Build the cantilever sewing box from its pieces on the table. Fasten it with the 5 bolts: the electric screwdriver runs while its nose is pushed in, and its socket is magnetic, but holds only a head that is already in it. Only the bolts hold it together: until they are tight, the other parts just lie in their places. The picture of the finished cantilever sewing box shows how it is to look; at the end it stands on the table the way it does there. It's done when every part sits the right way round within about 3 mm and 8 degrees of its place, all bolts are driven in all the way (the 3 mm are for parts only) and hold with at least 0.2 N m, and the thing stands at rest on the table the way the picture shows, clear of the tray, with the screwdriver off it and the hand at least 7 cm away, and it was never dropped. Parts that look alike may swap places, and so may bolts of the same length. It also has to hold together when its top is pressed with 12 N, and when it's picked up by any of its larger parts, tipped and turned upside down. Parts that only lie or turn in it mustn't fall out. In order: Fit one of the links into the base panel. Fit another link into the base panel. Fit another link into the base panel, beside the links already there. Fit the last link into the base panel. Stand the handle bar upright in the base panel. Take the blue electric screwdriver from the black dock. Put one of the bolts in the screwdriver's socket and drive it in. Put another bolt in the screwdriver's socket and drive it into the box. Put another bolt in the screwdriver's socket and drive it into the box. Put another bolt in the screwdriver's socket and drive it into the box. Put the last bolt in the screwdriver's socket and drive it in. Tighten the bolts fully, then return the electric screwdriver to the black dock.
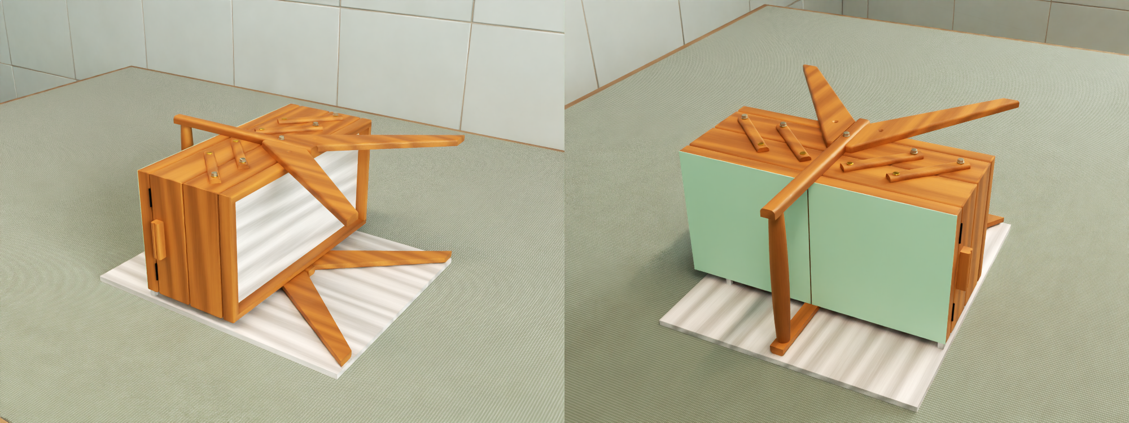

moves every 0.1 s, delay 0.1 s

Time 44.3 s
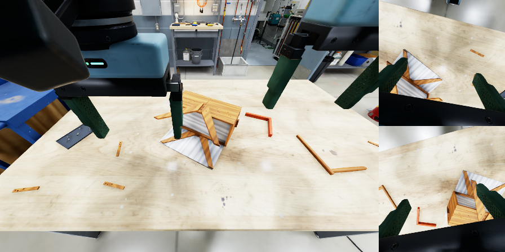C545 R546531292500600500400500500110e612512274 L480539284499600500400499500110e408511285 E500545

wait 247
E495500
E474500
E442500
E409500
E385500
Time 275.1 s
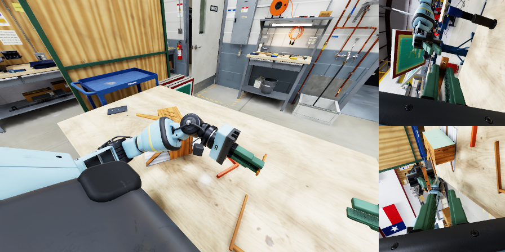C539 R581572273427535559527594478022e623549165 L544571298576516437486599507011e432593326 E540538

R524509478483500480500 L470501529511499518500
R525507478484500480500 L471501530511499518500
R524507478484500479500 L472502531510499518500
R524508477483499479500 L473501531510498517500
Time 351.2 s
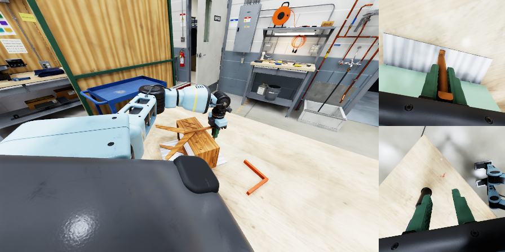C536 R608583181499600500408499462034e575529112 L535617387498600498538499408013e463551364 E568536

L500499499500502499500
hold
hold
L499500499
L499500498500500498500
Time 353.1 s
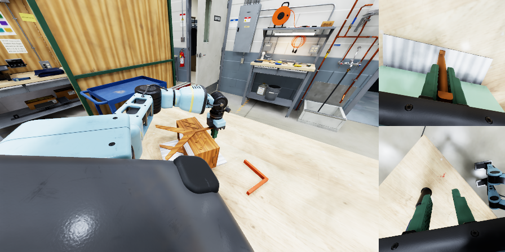C536 R608583181499600500408499462034e575529112 L534617386503600500537499407013e459551364 E568536

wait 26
L500500499499500500521
hold
hold
L500500501500500500500
hold
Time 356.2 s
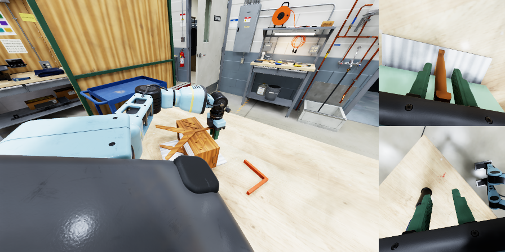C536 R608583181499600500408499462034e575529112 L534617386503600499537499407034e460551364 E568536

hold
hold
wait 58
L500495500
L501486500
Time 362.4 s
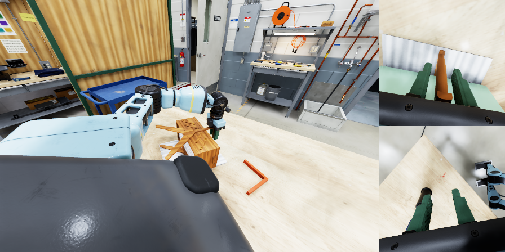C536 R608583181499600500408499462034e575529112 L534617386502600500537499407034e460551364 E568536

L500475500
L498466500
L498458498
L499453496
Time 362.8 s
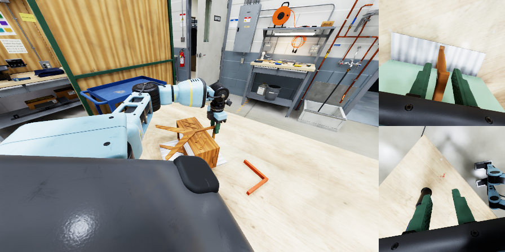C536 R608583181499600500408499462034e575529112 L534605386503600500537499407034e458549364 E568536

L502456487
L506464472
L509475460e506491500
L510485455499500501500
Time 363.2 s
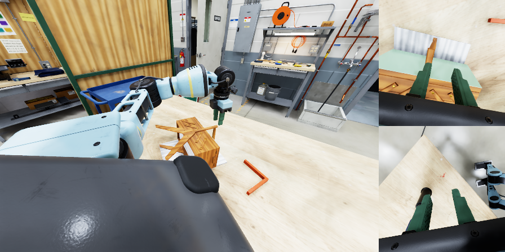C536 R608583181499600500408499462034e575529112 L535587377503600500537499407034e459546364 E568536

L510492453
L509496451499500501500
L510496452500500501500
L510498455e518496500
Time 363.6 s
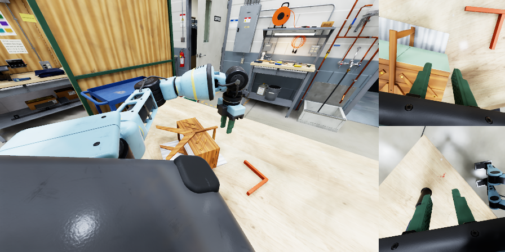C536 R609584181499600500408499462034e575529112 L540585357502600499537499407034e463545364 E568536

L509500461499500501500
L508501468
L506501476
L503502482
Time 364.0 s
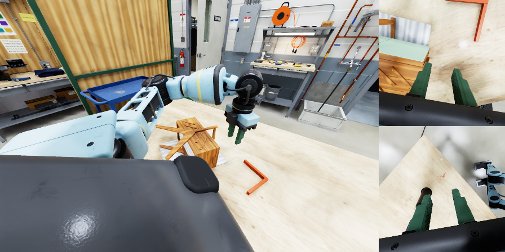C536 R608583181500600500408499462034e575529112 L543584340500600499537499407034e470543364 E568536

L500501488
hold
hold
hold
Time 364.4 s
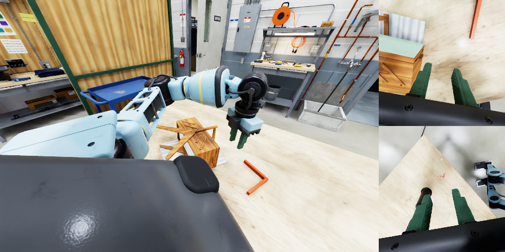C536 R608583181499600500408499462034e575529112 L544584336501600499537499407034e472543364 E568536

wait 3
E491501
E471501
E443502
E413503
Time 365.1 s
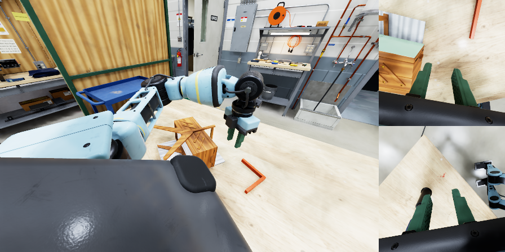C536 R610583186499600500409499458034e580529115 L539584338501600499541499409034e467543363 E565536

E387504
E364505
E347505
E337505
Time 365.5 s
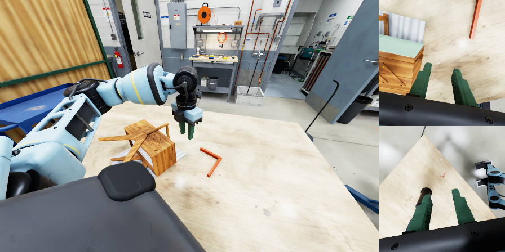C537 R618583237500600499436499423034e620529160 L488584344501600499576499435034e412543335 E540537

E334505
E338505
E348505
E366505
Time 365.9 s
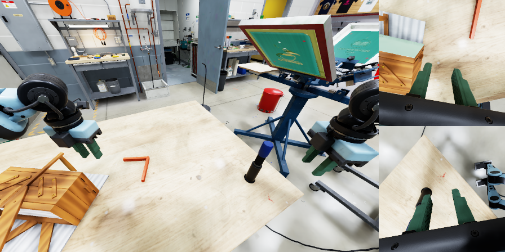C539 R582582312500600499502499400034e635528256 L414583308501600500600499501034e363542251 E499538

E389504
E417503
E448502
hold
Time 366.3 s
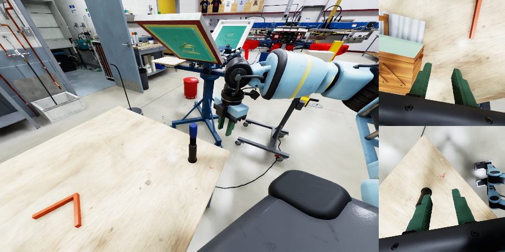C540 R529582342500600500553499415034e602528320 L386583253501600501586499551034e370542179 E468539

hold
hold
hold
hold
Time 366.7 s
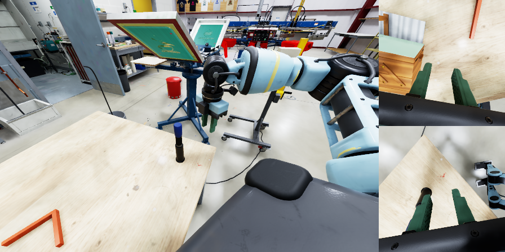C540 R518582344500600500560499420034e593528329 L384583243501600501581499559034e375542167 E463539

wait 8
R496498500500499500524
R490494501500497500500
R484490502500492500500
R480487503500487500500
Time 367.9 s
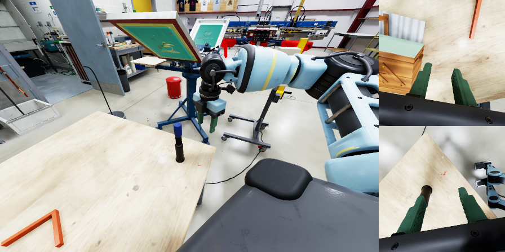C540 R515580345500600500563499422058e591527330 L384583243501600501581499559034e375542167 E463539

R476486503500483500500
R472485503500480500500
R470486503500478500500
R470487503500478500500
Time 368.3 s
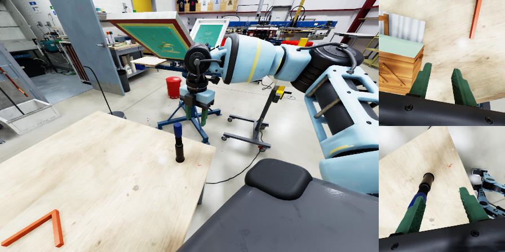C540 R504573346501600499582499442058e581523333 L384583243501600501581499559034e375542167 E463539

R472490504500480500500
R474493506500481500500
R479500505500485500500
R484509503500490501500
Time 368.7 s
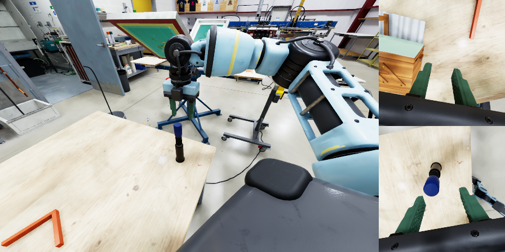C540 R492570348501600499595498470058e568520335 L384583243501600501581499559034e375542167 E463539

R490514502501494501500e492502501
R496514501 Le500498500
R499509500 L500500500
hold
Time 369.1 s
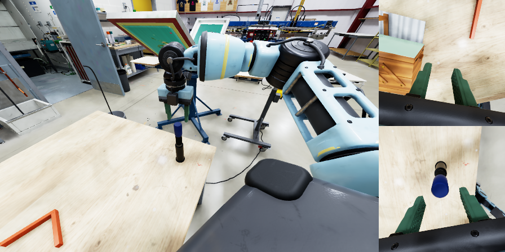C540 R489574349501600500597499477058e564521335 L384582243501600501581499559034e375541167 E463539

hold
hold
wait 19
R499506501
R498514502
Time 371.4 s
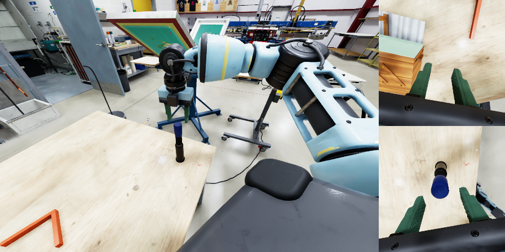C540 R489575349501600500597499477058e564521335 L384582243501600501581499559034e375541167 E463539

R498522502
R499527501
R500530500
R500530500
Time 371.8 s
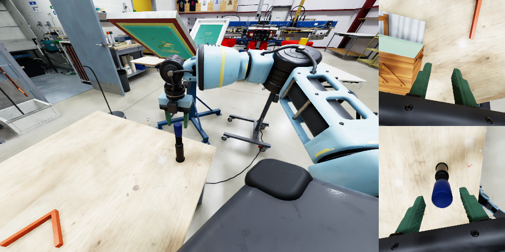C540 R488584349501600500597499477058e563525336 L384582243501600501581499559034e375541167 E463539

R500527500
R500523500
R500517500
R501512499
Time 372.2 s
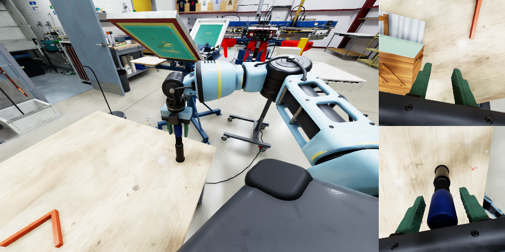C540 R488596349501600500597499477058e563530338 L384582243501600501581499559034e375541167 E463539

R501507499
hold
hold
R500500500500500500460
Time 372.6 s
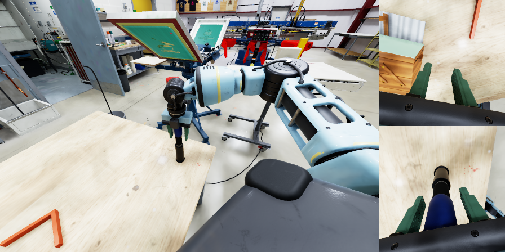C540 R488599349501600500597499477058e563532338 L384582243501600501581499559034e375541167 E463539

R500500500500500500460
R500500501500500500460
R500500501500500500460
R501500500500500500490
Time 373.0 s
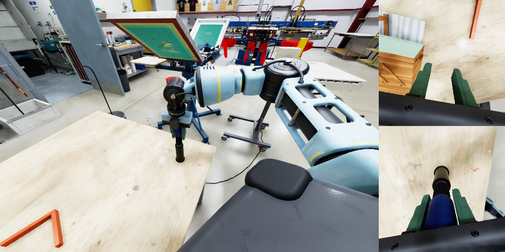C540 R488599349500600500597500477035e563532338 L384582243501600501581499559034e375541167 E463539

R501500500500500500490
R501500500500500500490
hold
hold
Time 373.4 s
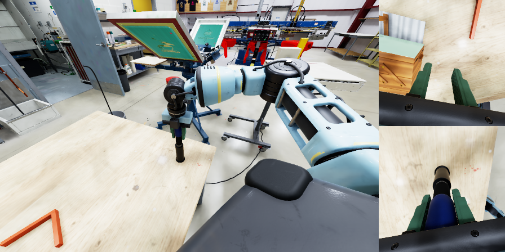C540 R488599349500600500597500477035e563532338 L384582243501600501581499559034e375541167 E463539

hold
R500500500500500499500
hold
hold
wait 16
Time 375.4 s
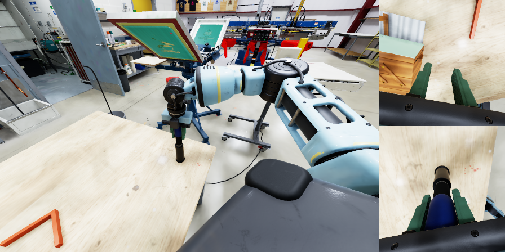C540 R488599349500600500597500477035e563532338 L384582243501600501581499559034e375541167 E463539

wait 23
R501499500
R501491500e500492499
R501481499 Le500500500
R499468498
R499460498e500483496
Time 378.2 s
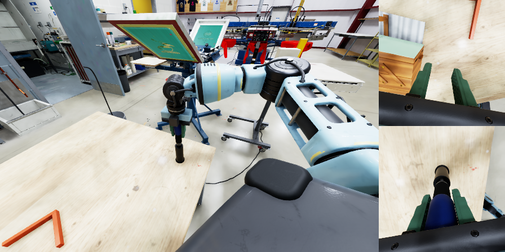C540 R488595349501600500597499477035e563530338 L384583243501600501581499559034e375540167 E463539

R498447500
R501449499
R505450499500504500500
R510452500500510500500
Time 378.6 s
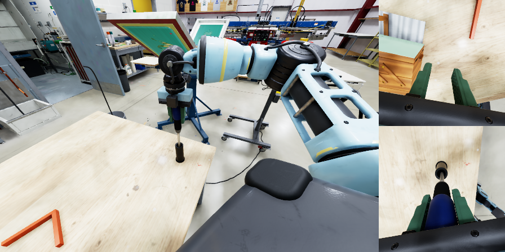C540 R489573349500600500597500476035e564522336 L384583243501600501581499559034e375541167 E463539

R518460500500516500500
R525469499500521500500e520486492
R530476497500523500500
R532479496500523500500
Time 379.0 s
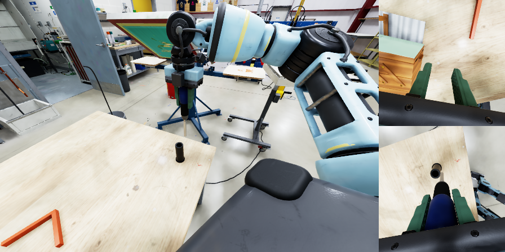C540 R497557348500600500587500451035e570515332 L384583243501600501581499559034e375541167 E463539

R530483496499521500500
R527486496499520499500
R524489496500517499500
R521490496500513500500
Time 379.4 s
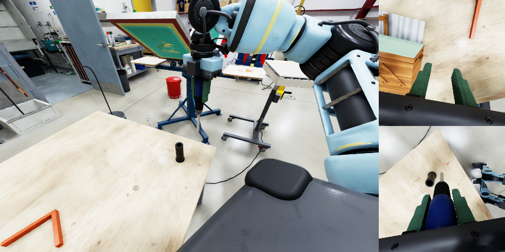C540 R510550346501600499567499426035e581514329 L384583243501600501581499559034e375541167 E463539

R518492497500507500500
R514494498500503500500
R507497499
hold
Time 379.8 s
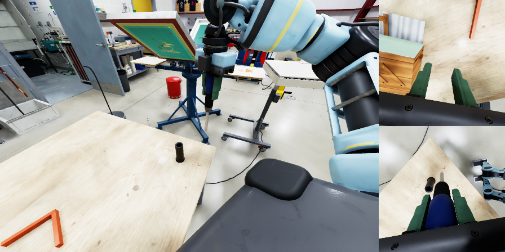C540 R517548345500600500560500420035e588515327 L384583243501600501581499559034e375541167 E463539

hold
hold
hold
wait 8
B500502501
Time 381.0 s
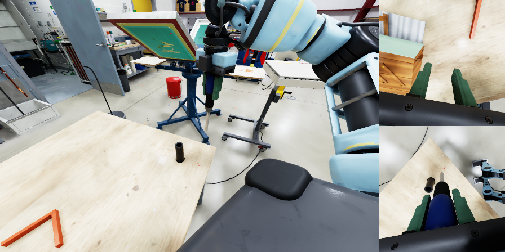C540 R517548345500600499560499420035e588515327 L384583243501600501581499559034e375541167 E463539

B499505503
B498508505
B497511507
B497514509
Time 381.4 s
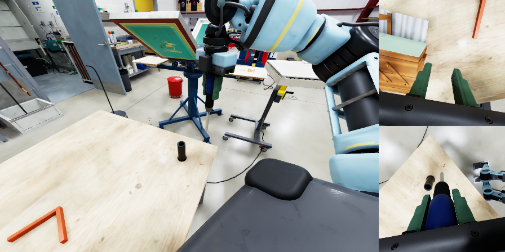C540 R517548345500600499560499420035e589515327 L384583243501600501581499559034e376541168 E463539

B497516511
B496519513
B495521514
B495523515
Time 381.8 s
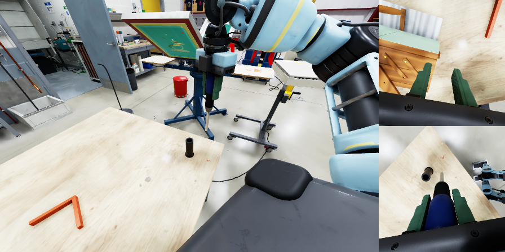C540 R517548345500600499560499420035e590515327 L384582243501600501581499559034e376541169 E463539

B494526517
B494528519
B493530520
B493532520
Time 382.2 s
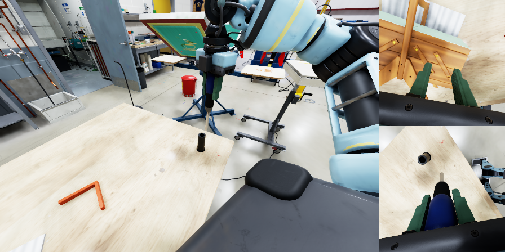C540 R517548345500600499560499420035e588515327 L384583243501600501581499559034e375541167 E463539

B493533521
B492534523
B491536524
B491537524
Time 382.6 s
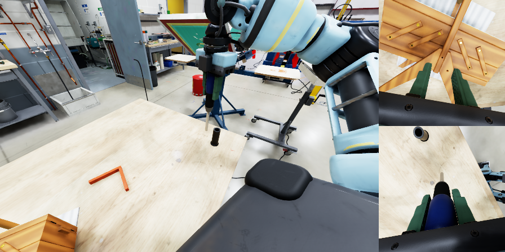C540 R517548345500600499560499420035e591515328 L384583243501600501581499559034e376541170 E463539

B492538525
L500500500 B492538526
B491538526
B491539525
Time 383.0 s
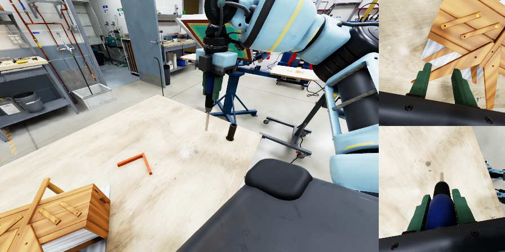C540 R517548345500600499560499420035e591515328 L384583243501600501581499559034e377541170 E463539

R501498499 B491539525
B491539525
B491538526
B491537525
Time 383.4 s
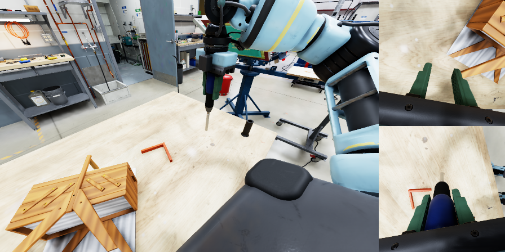C540 R517548345500600499560499420035e591515328 L384583243501600501581499559034e377541170 E463539

B491536524
B492536523
B492535523
B493533522
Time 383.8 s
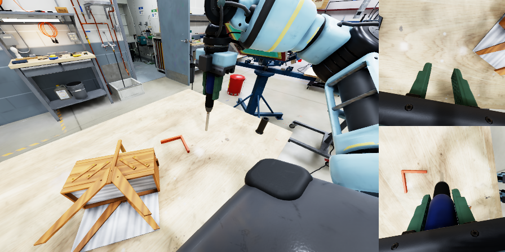C540 R517548345500600499560499420035e591515328 L384582243501600501581499559034e376541170 E463539

B493531521
B493529519
B494528518
B495526517
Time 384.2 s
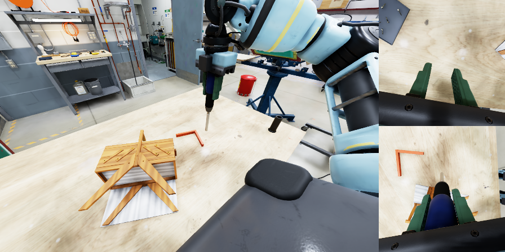C540 R517548345500600500560499420035e590515328 L384583243501600501581499559034e376541169 E463539

B495523516
B495521514
B496518512
B497515510
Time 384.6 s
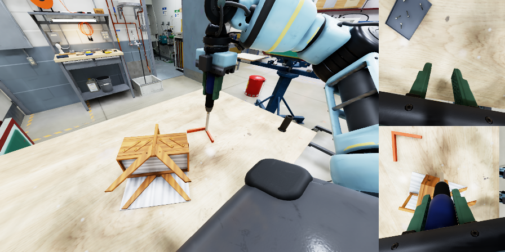C540 R517548345500600500560499420035e588515327 L384583243501600501581499559034e375541167 E463539

B497513508
B498511507
B498508505
B499504503
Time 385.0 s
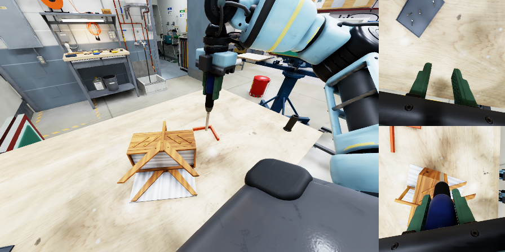C540 R517548345500600500560499420035e589515327 L384583243501600501581499559034e376541167 E463539

hold
hold
hold
hold
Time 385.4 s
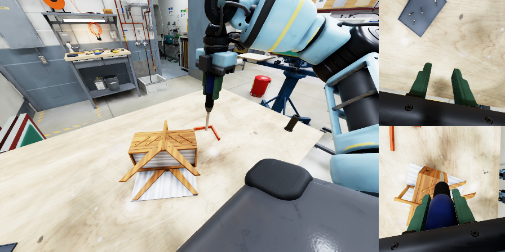C540 R517548345500600499560499420035e588515327 L384582243501600501581499559034e375541167 E463539

hold
hold
hold
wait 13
E510502
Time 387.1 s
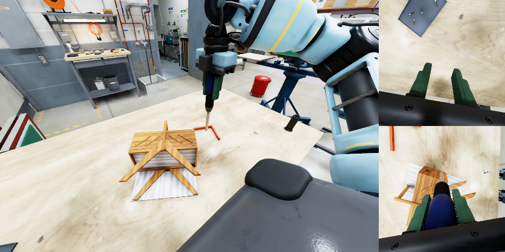C540 R517548345500600500560499420035e588515327 L384583243501600501581499559034e375541167 E463539

E535507
E569514
E599521
E615525
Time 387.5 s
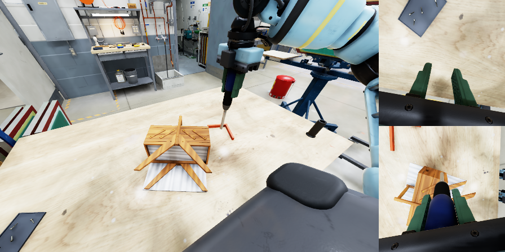C542 R538547341500600499545499411035e604514310 L389582264501600501590499543034e366540191 E473541

E612524
E591519
E557512
hold
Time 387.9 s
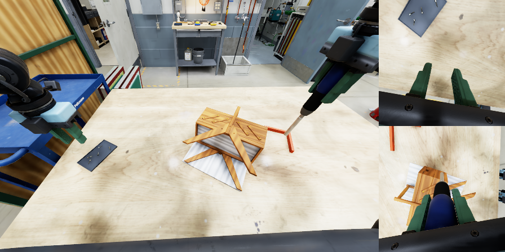C548 R584545314500600499501499400035e630512257 L416580311501600500600499499034e364538255 E500547

hold
hold
hold
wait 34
L498502501500500500478
